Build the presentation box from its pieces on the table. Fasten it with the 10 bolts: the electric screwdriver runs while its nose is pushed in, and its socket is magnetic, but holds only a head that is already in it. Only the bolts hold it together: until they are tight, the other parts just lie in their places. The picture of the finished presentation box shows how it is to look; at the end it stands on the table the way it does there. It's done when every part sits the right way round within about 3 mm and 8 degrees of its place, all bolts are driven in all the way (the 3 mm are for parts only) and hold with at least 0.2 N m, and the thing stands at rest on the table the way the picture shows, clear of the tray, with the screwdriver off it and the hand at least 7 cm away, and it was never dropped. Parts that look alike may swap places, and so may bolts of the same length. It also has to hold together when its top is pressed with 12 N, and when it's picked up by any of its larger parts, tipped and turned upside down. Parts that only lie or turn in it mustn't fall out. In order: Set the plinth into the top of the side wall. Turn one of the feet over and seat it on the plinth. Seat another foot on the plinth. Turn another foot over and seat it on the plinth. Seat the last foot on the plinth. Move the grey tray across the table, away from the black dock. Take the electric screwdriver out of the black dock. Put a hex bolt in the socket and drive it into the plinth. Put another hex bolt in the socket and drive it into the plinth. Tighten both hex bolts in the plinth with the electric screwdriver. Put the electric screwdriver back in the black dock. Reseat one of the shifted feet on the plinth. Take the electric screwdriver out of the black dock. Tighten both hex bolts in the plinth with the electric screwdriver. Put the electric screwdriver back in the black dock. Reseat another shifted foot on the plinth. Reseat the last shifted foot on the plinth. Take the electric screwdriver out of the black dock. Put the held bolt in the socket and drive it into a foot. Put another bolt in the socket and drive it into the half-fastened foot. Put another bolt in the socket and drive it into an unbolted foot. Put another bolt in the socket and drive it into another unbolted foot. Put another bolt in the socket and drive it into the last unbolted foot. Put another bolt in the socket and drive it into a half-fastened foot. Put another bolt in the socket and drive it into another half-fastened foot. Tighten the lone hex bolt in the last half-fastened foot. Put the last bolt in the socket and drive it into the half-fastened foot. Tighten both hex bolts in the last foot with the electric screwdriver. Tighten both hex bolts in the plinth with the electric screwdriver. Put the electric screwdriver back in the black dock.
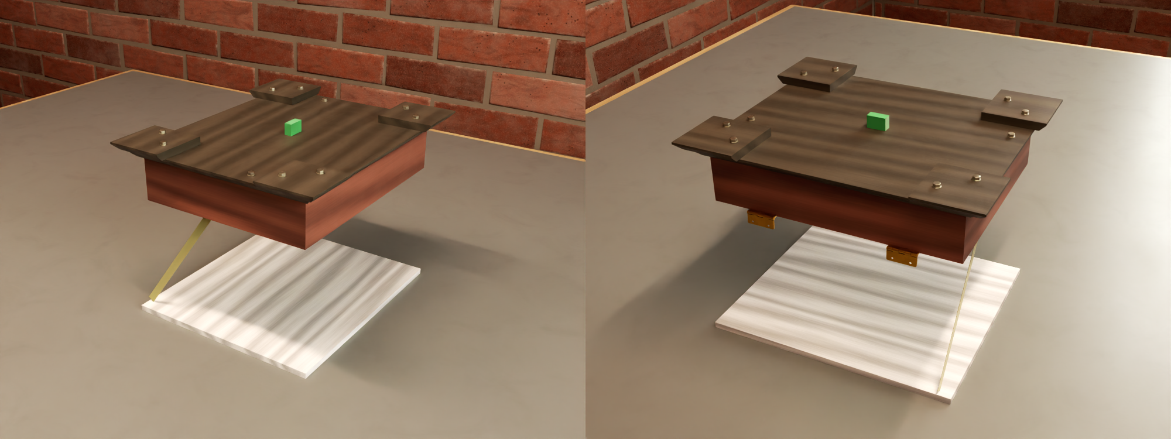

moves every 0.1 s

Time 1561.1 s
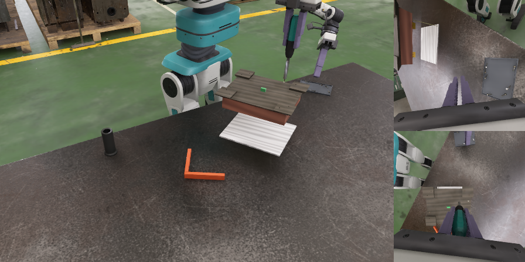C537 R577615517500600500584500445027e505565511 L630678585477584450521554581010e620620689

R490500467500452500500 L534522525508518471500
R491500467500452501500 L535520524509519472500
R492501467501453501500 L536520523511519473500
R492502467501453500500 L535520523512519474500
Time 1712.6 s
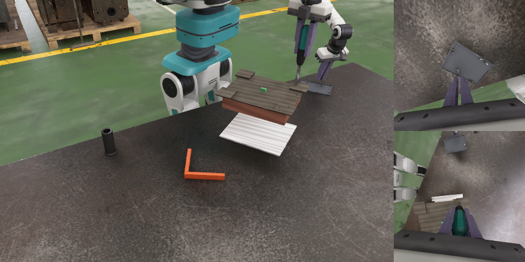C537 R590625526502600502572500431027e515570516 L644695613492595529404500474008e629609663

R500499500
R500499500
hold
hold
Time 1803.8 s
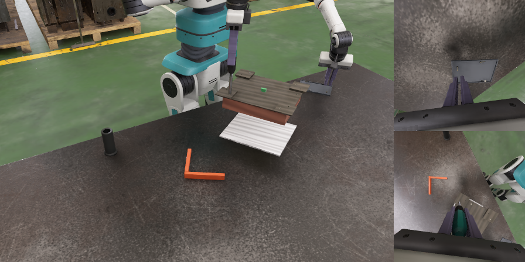C537 R528624509497600501515500599027e457573504 L650694600510593536404499528008e627601643

hold
hold
hold
hold
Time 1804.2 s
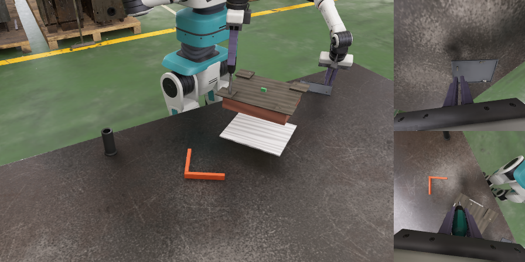C537 R528624509497600501515500599027e457573504 L650694600510593536404499528008e627601643

hold
hold
R500503500
R500506499
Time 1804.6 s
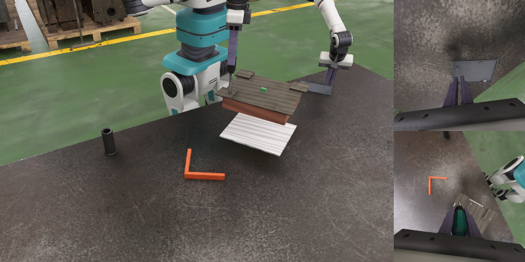C537 R528625509497600501515500599027e457573504 L650694600510593536404499528008e627601643

R500506499
hold
hold
R500504500
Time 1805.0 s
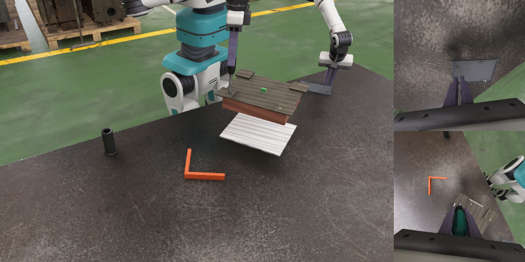C537 R528625509497600501515500599027e457573504 L650694600510593536404499528008e627601643

hold
R500505500
hold
hold
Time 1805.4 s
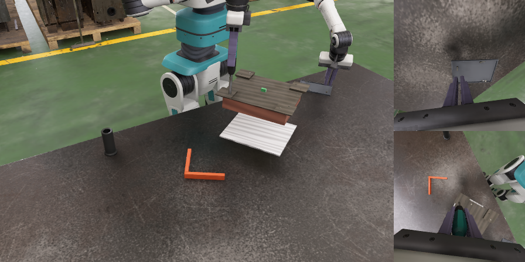C537 R528625509497600500515500599027e457574504 L650694600510593536404499528008e627601643

hold
hold
R499504500
Re497498501
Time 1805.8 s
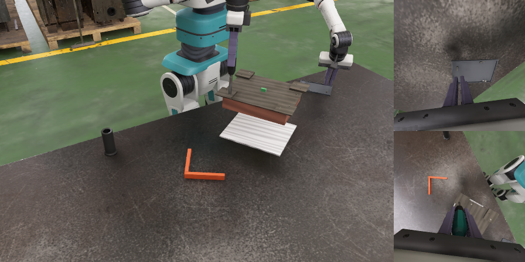C537 R528626509497600500515500599027e457574504 L650695600510593536404499528008e627601643

hold
R499504500
hold
R500504499
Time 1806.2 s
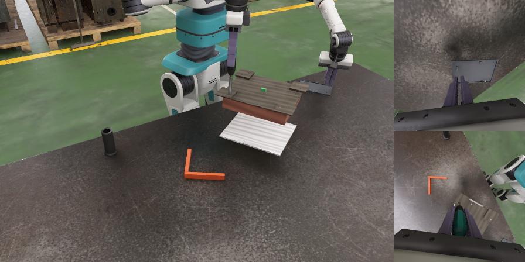C537 R528626509498600500515500599027e456573504 L650694600510593536404499528008e627602643

R500502499
R500499499
R500499499
R500499500
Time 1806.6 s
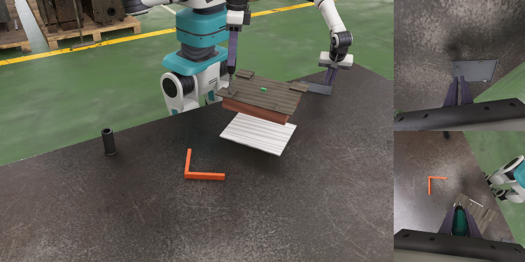C537 R528625509497600501515500599027e457573504 L650695600510593536404499528008e627602643

hold
hold
hold
hold
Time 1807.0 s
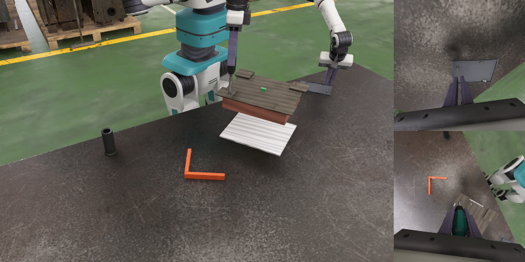C537 R528625509497600501515500599027e457573504 L650694600510593536404499528008e627602643

hold
R500501500
R500505500
R500507500
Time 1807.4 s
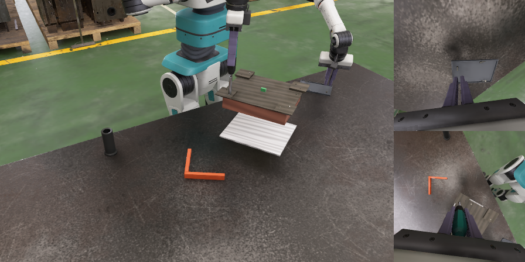C537 R528625509497600500515500599027e457573504 L650694600510593536404499528008e627601643

hold
hold
R500504499
R500503499
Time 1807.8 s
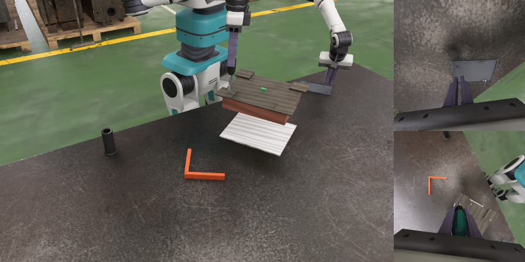C537 R528626509497600500515500599027e457573504 L650694600510593536404499528008e627602643

R500499499
R501497500
R501499500
hold
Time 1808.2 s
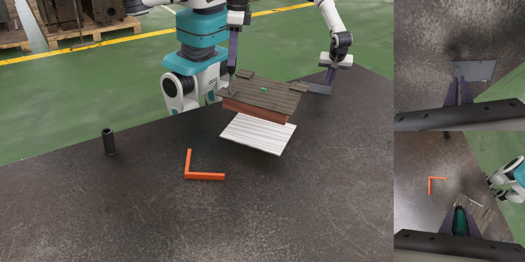C537 R529625509497600501515500599027e457573504 L650695600510593536404499528008e627602643

hold
hold
hold
R500502500
